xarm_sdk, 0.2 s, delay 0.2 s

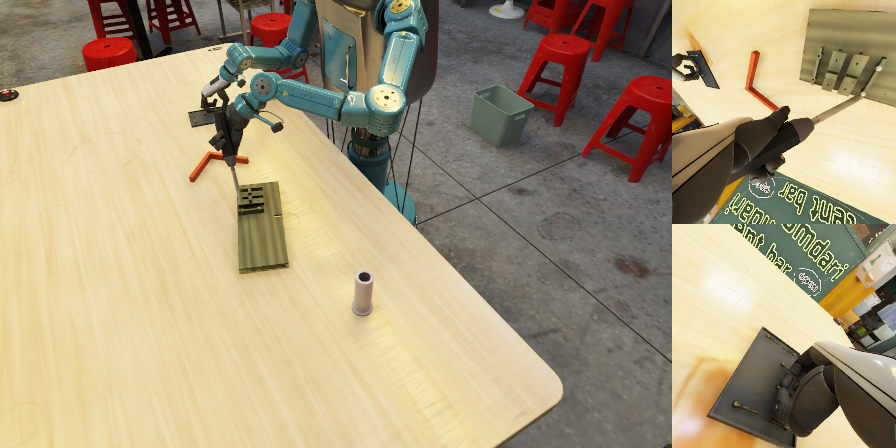R 510 -233 -1, 3 -1 -100, 93 -37 3, 0, tips 17 38 106, 19 54 108, 7 44 74. L 662 244 182, 91 26 -32, 1 76 65, 0, tips 66 -96 78, 21 -32 74, 5 -29 65. Base. Camera 839 1181 833, -36 -61 -71, -87 50 1
right.set_servo_cartesian([509.7, -232.7, -1.3, 178.1, -0.2, 68.3])
right.set_gripper_position(0)
right.move_thumb(17.3, 38.4, 106.4)
right.move_index(18.8, 53.9, 107.7)
right.move_middle(6.5, 43.7, 74.2)
left.set_servo_cartesian([662.3, 243.7, 181.6, 116.6, 43.7, 125.4])
left.set_gripper_position(0)
left.move_thumb(66.4, -96.0, 78.0)
left.move_index(21.3, -32.3, 74.4)
left.move_middle(4.6, -29.4, 65.0)
base.move(0.0, 0.0, 0.0)

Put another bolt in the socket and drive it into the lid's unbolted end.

right.set_servo_cartesian([509.3, -232.7, -3.0, 178.2, -0.1, 68.3])
right.move_thumb(17.8, 40.5, 105.0)
right.move_index(19.5, 50.5, 106.4)
right.move_middle(6.5, 43.7, 72.2)
left.set_servo_cartesian([662.1, 243.4, 182.1, 117.0, 43.5, 125.6])
left.move_thumb(64.7, -95.6, 79.9)
left.move_index(21.5, -32.9, 65.9)
left.move_middle(5.3, -34.9, 57.4)
base.move(0.1, 0.0, 0.0)
